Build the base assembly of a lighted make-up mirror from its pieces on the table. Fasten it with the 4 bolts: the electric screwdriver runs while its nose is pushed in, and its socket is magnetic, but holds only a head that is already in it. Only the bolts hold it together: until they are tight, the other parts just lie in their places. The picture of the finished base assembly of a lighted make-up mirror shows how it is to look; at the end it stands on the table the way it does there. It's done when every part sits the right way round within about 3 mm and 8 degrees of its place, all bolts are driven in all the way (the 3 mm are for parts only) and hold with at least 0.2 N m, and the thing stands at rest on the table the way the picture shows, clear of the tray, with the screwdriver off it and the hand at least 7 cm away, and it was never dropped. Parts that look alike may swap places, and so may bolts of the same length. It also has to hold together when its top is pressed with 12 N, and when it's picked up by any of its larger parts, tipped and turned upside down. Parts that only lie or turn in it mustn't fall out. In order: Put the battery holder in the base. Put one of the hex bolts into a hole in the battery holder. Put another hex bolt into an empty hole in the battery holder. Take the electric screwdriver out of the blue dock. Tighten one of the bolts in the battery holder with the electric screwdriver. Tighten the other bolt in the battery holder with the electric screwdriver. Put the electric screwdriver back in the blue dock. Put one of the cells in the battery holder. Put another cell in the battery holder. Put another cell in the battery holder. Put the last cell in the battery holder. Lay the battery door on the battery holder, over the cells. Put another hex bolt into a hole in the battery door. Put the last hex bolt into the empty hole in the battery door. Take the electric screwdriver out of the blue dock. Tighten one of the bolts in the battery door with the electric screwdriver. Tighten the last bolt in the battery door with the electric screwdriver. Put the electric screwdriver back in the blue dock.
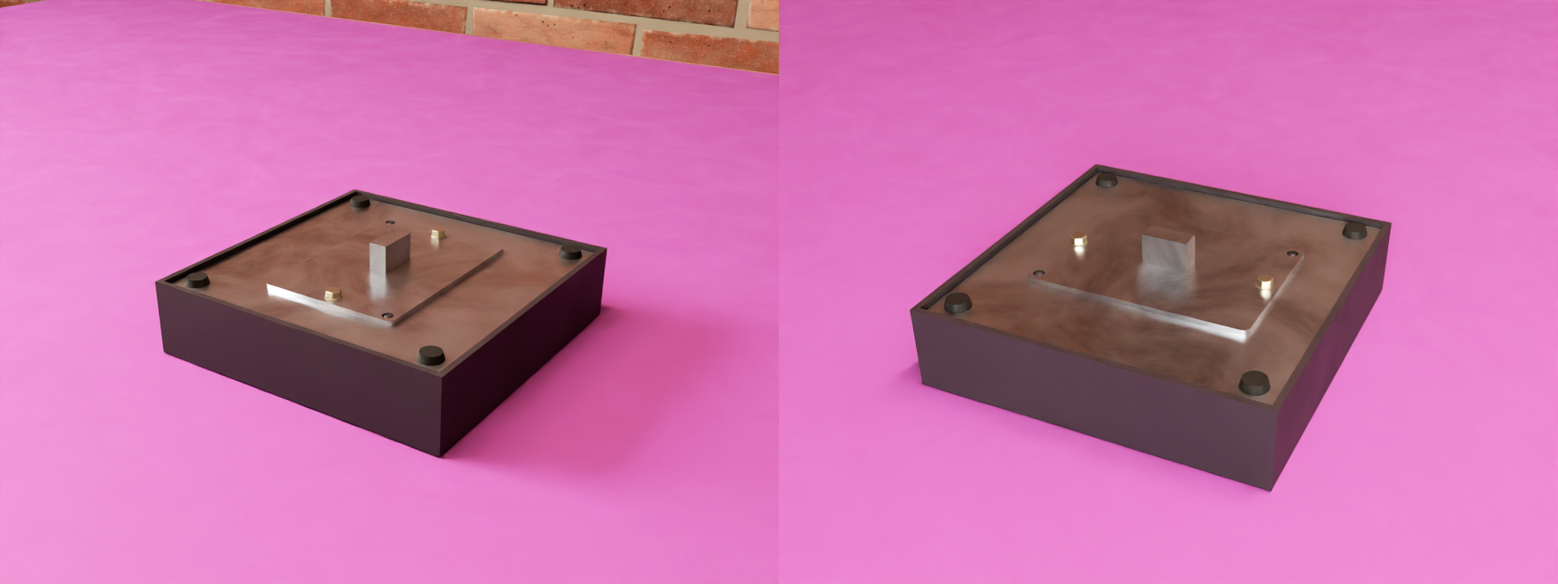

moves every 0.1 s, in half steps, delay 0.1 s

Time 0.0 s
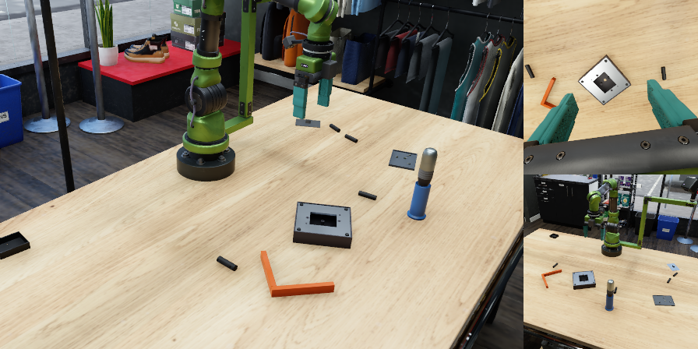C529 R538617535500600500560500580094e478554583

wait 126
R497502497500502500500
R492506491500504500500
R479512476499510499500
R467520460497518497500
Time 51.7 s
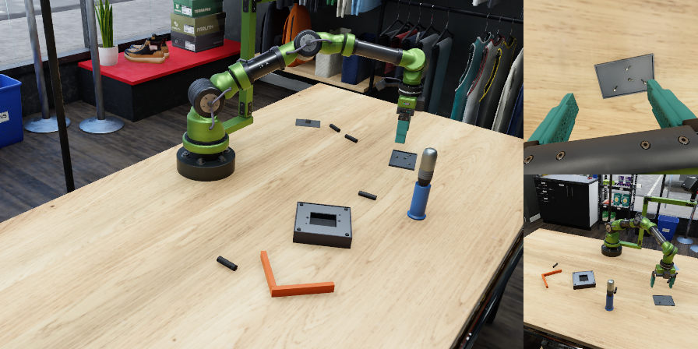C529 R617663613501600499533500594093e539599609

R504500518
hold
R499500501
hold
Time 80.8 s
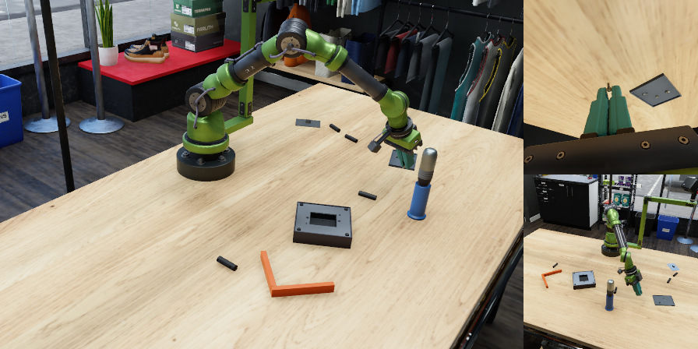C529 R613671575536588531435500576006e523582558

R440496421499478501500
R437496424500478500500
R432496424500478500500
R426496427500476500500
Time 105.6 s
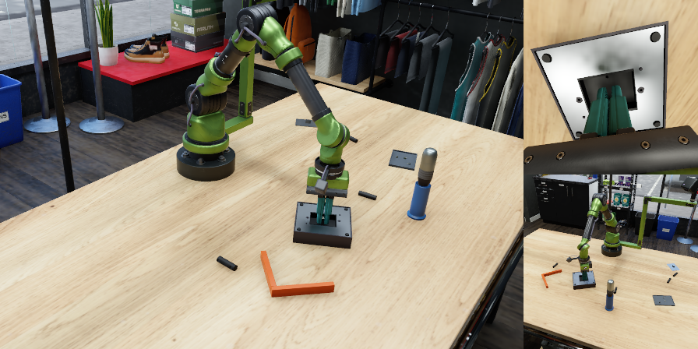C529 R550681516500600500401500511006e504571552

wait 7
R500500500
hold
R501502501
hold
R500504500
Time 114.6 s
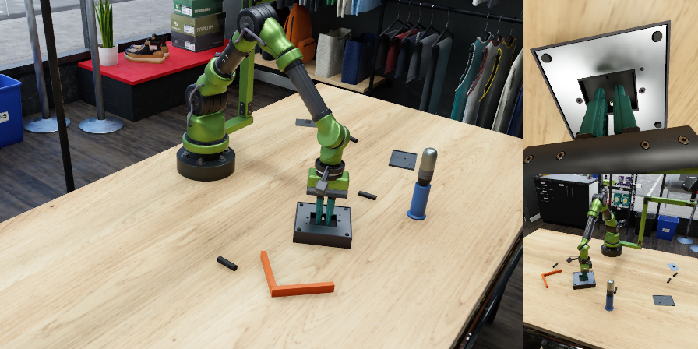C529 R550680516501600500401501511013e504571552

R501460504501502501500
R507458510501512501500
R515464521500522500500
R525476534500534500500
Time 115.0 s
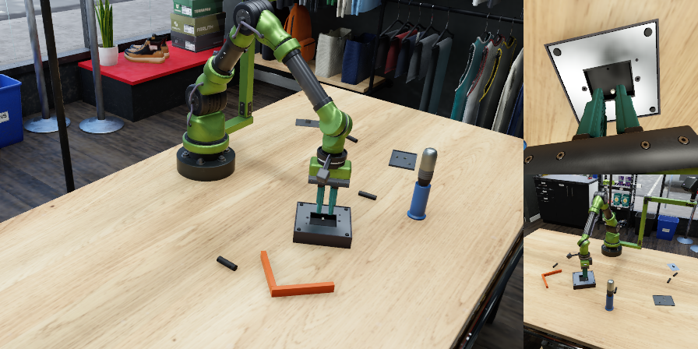C529 R551672518500600500401500517024e502568556

R535490544500546500500
R540498553500554500500
R542502557500556500500
R543502559500558500500
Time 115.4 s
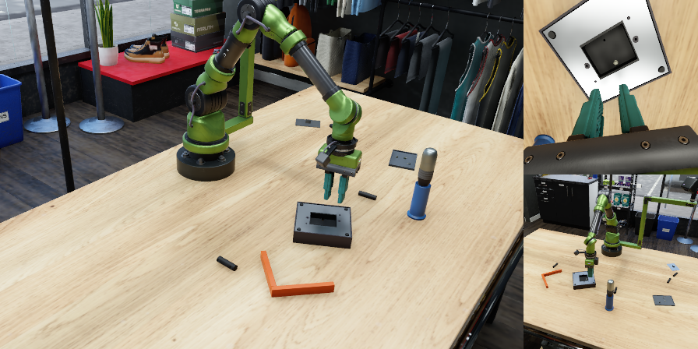C529 R559670528500600500413500550024e506567562

R545500557501560499500
R547498557501560499500
R549498556501558499500
R550500557501558499500
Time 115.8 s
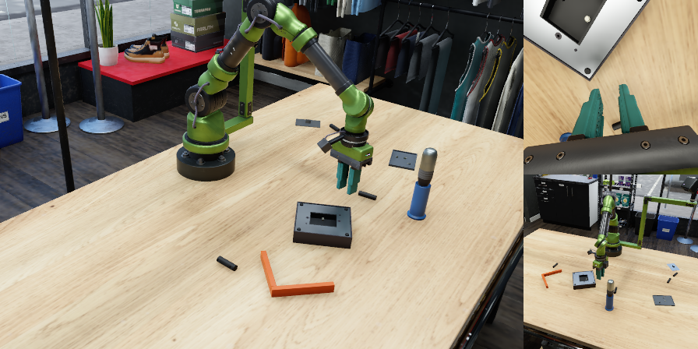C529 R569670540501600500443501582024e512568569

R552502559501558496500
R554504561501558496500
R559504560502560493500
R560506562500560492500
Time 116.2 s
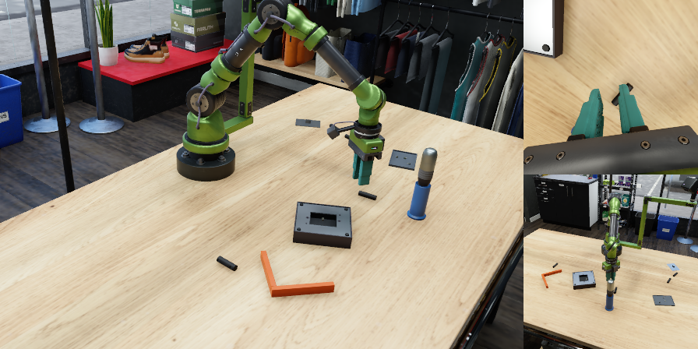C529 R580670553504600500482500598024e518570575

R566504564499558490500e531516548
R570504566499556487500
R573504566497556486500
R573504569496556484500
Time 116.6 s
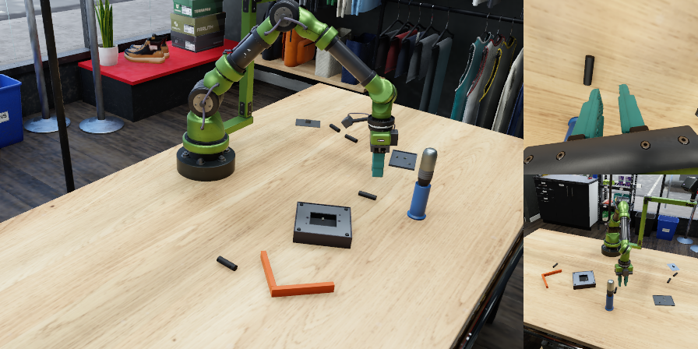C529 R595671567511599496525501597024e524575586

R570504572492554483500
R568504573489552483500
R568502576488550481500
R566500576483548480500e523550578
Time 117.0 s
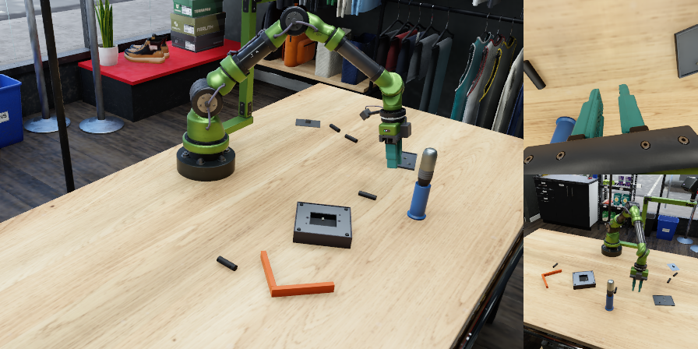C529 R610672582519597484561501580024e530583602

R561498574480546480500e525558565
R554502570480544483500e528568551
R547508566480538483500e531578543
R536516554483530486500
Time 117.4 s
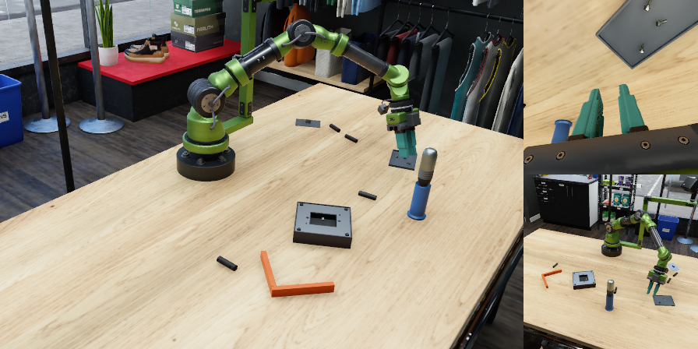C529 R622672598523590464583501555024e536597614

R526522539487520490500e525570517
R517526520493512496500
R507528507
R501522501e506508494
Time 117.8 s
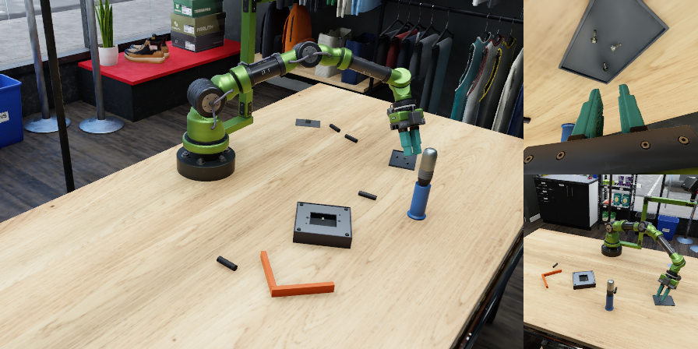C529 R627677605522586453590501543024e540609617

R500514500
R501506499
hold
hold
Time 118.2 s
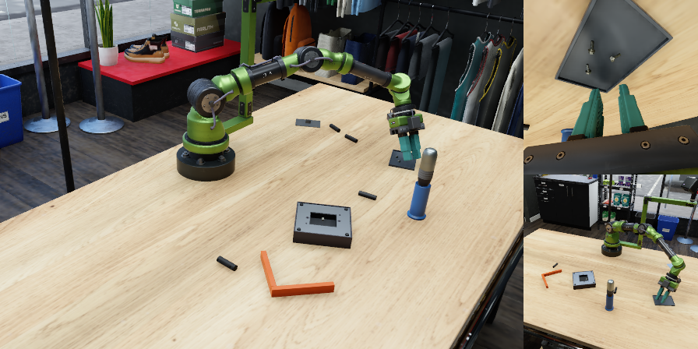C529 R627680605522586454590500543024e541610616

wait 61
R500500500500500500489
R497500500501502499500
R493500501503504500500e502492490
R487502507508508503500
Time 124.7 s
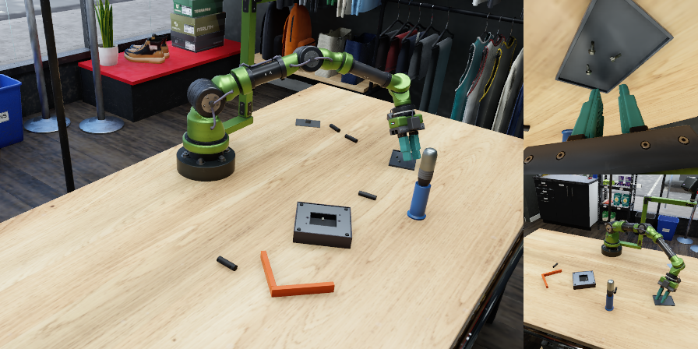C529 R626680605522586454591500542023e541609615

R482502507514514506500e505490476
R476504510518518507500
R476504507518520507500
R479506507514516506500
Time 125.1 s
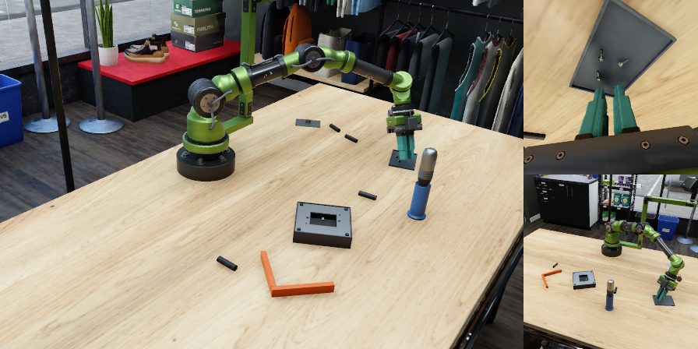C529 R622681607513592463595500531013e542607611

R484508504510510504500
R491510503507506502500
R497510500
R500510500
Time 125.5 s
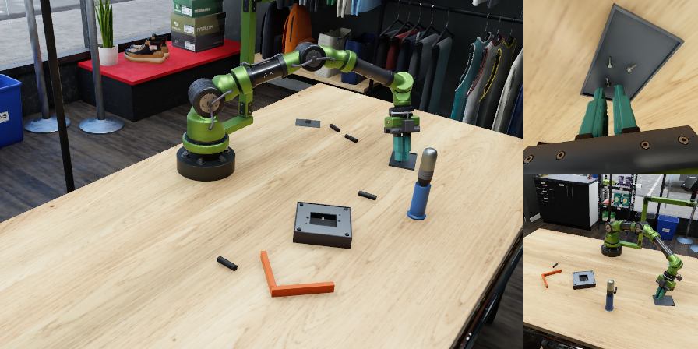C529 R620682608509594467597499526013e542606610

R500508500
R500506500
R500504500
R500504500
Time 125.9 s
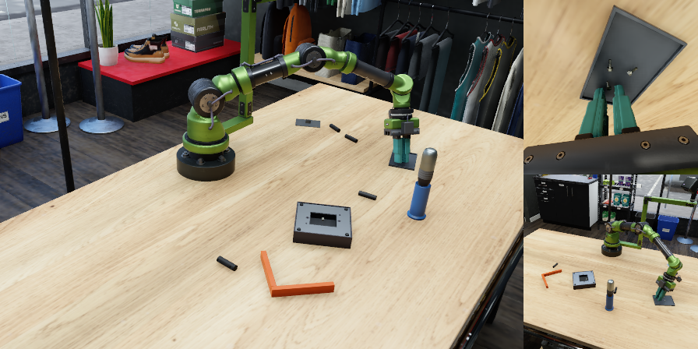C529 R620684608509594467597500526013e542607610

R500502500500500500487
hold
hold
hold
hold
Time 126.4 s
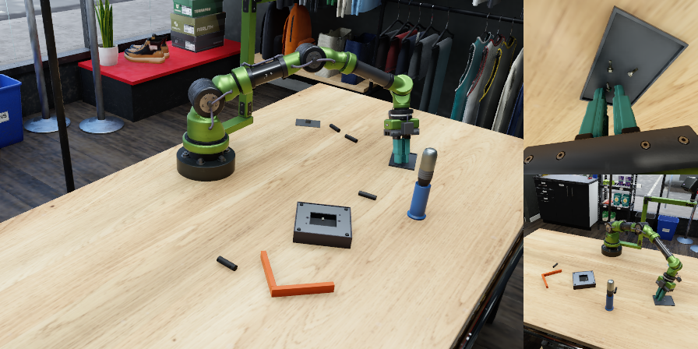C529 R620684608509594467597500526006e542607610

hold
hold
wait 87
R500498500
R499490499
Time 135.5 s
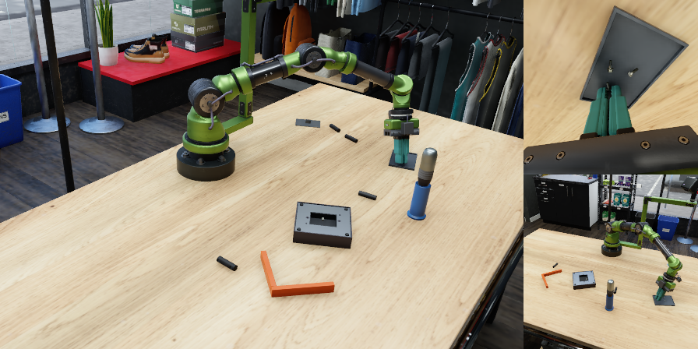C529 R620684608509594467597500526006e542607610

R499480499
R497468497500498500500
R499458493501496501500
R496458482506488503500e492460472
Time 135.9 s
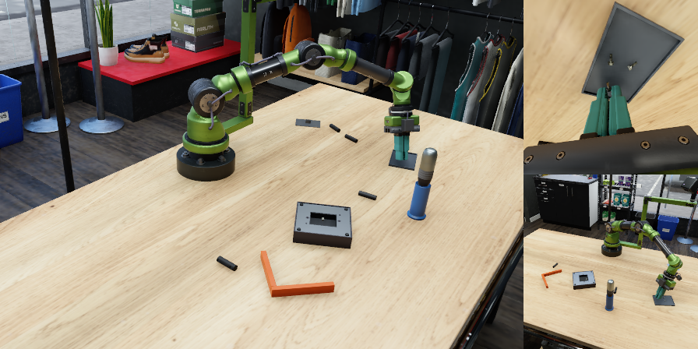C529 R619679607510594467596500527006e541602609

R491462465510476504500
R484474446513464507500
R477486433515456510500
R470494426517450512500
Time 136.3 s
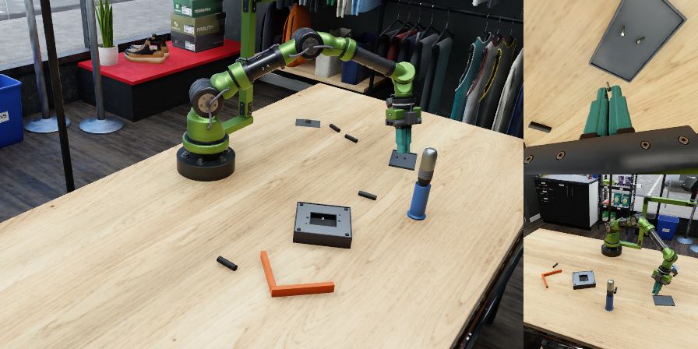C529 R617672598511597477589501546006e537590597

R466494425515446510500
R464494426513444510500
R463498427510444510500
R461500426507444510500
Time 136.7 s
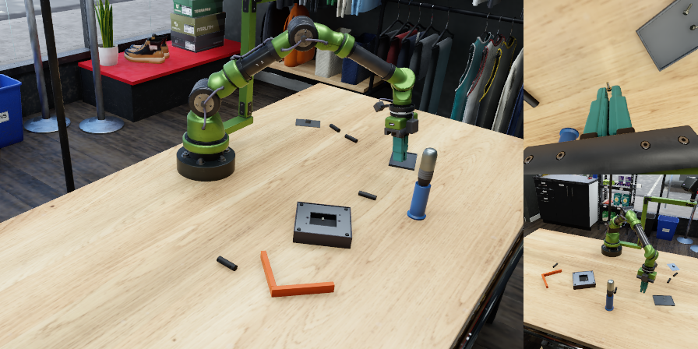C529 R610671582510599491564500577006e531583581

R458502426506444509500
R457500427504444507500
R457498430503442506500
R456496434501442504500
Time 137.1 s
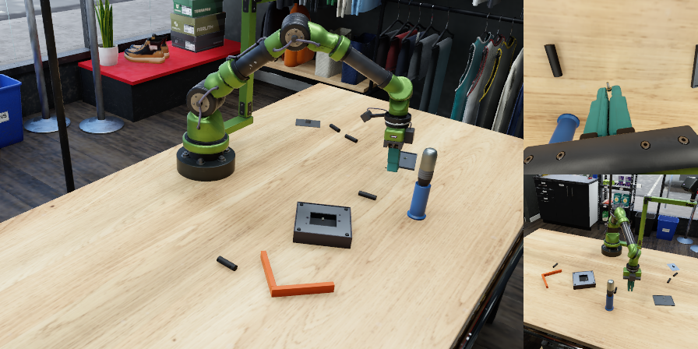C529 R601671566507600499527499596006e526579569

R450494437500442503500
R447496440499442501500
R447498443500442500500
R444498446503442497500
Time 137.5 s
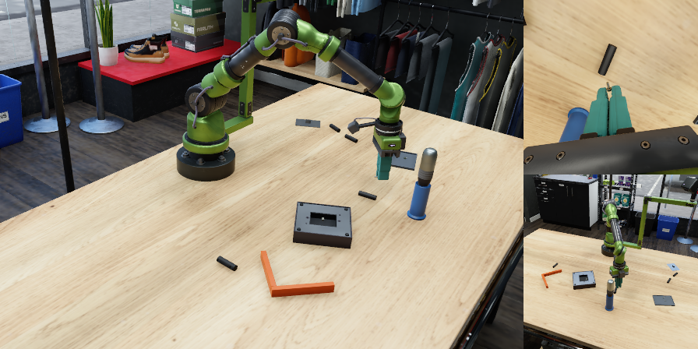C529 R590670553506600501484500599006e517576560

R441498448503442494500
R443500450504442493500
R443502453506442492500
R443500455509444492500
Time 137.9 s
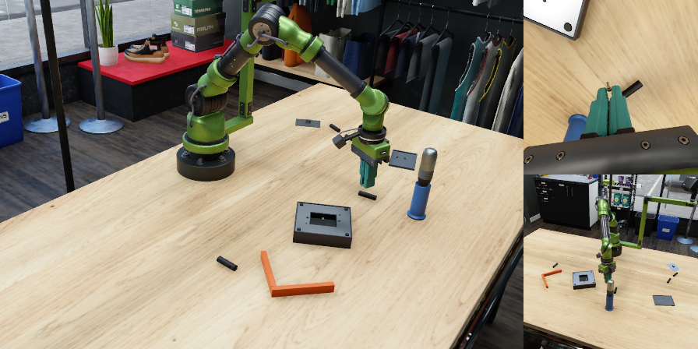C529 R577670542508599507444499583006e506572552

R441498460510444490500
R442496464513444490500e444508451
R445496467516446490500
R449500471517450492500
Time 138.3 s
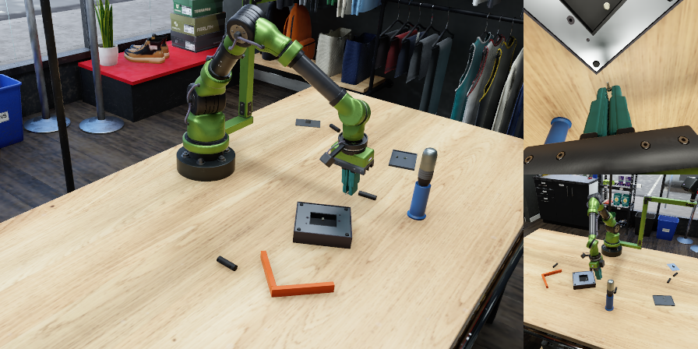C529 R565669533511598519416499554006e494574542

R454504475516454493500
R463512483513466493500
R473516490510478496500
R484520496504488499500
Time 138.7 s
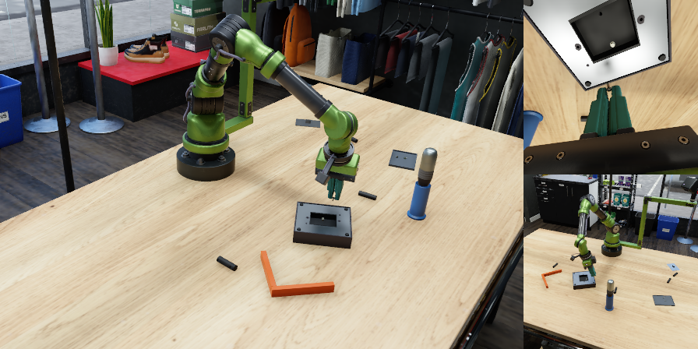C529 R556671529508594532404499527006e489578535

R494520497
R499516499500498500500
R499510501
hold
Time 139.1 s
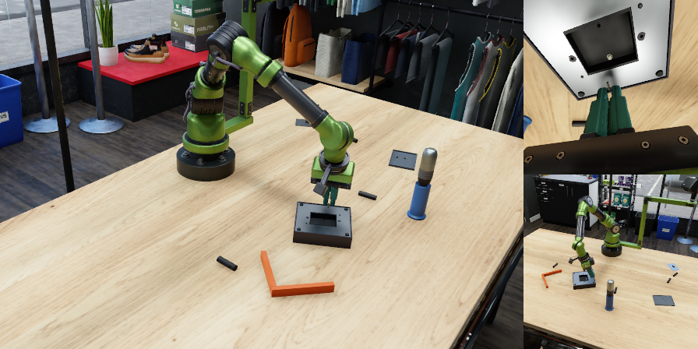C529 R555674528507594534403499523006e489580533

R500502500
hold
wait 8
R500502500
R499504501
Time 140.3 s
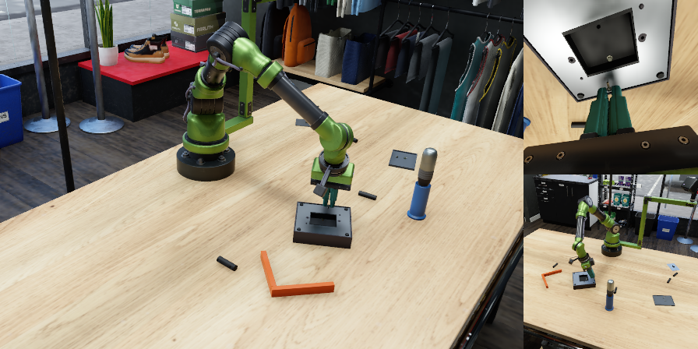C529 R555675528507594534403499523006e489580533

R499506501
R499506499
R500506497
R501504499
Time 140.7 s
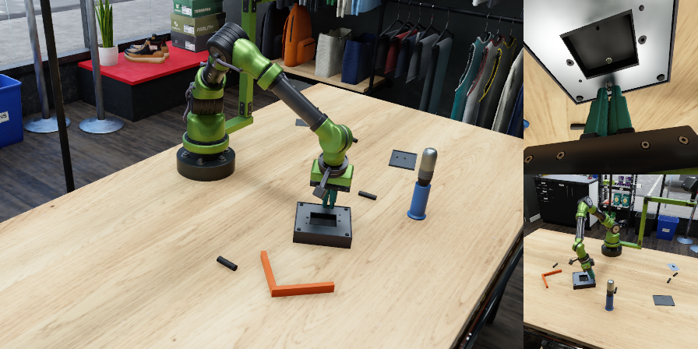C529 R554676528507594534403499523006e489580533

R500504500
hold
hold
R500500500500500500514
R500500500500500500506
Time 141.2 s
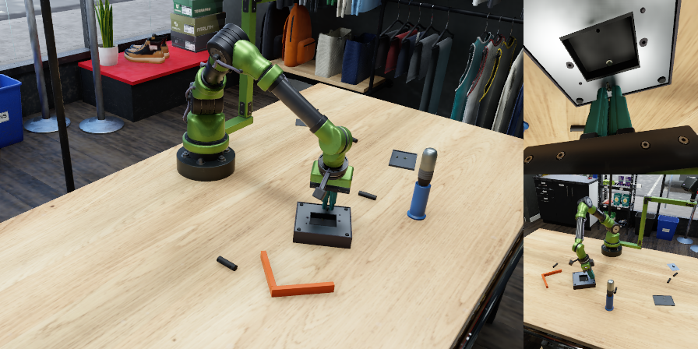C529 R554677528507594534403499523006e489581532

hold
hold
hold
hold
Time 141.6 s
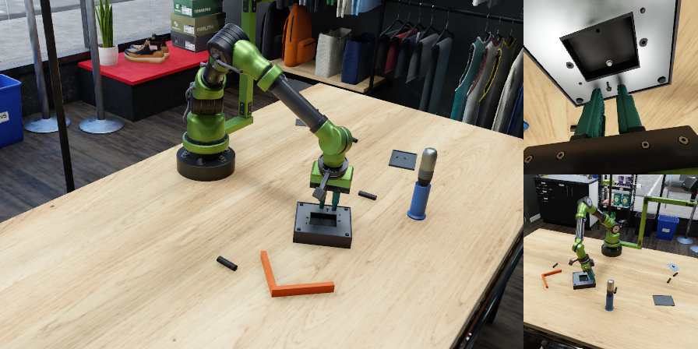C529 R554677528507594534403499523012e489581532

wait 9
R500498500
R500494500497500500515
R501490499493500501500
R501488499484500504500
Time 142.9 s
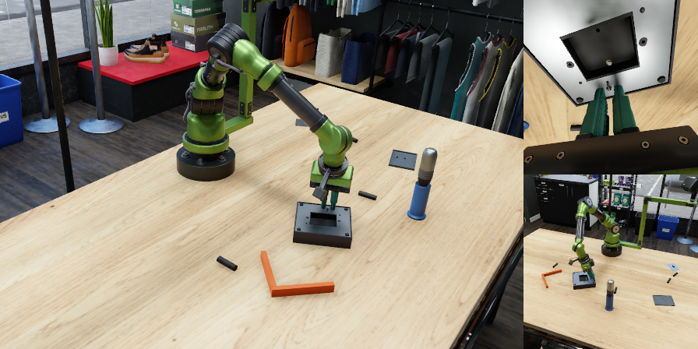C529 R554676528507594532403500523012e489579534

R500490497473500507500
R497490497462500509500
R497490494452500511500
R499490493446500513500
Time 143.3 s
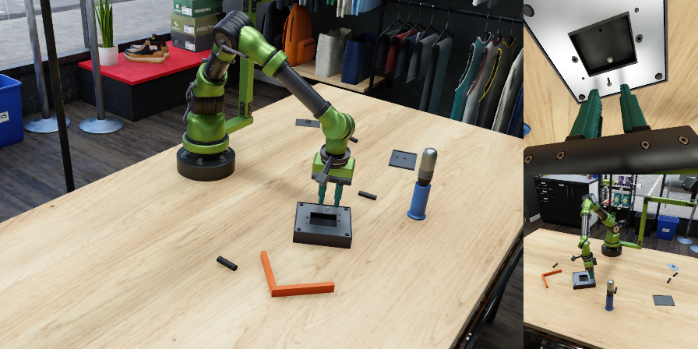C529 R554674527502599510403499523027e494571545

R499492493445500515500
R497494494443500513500
R497496494445500512500
R499496496445500512500
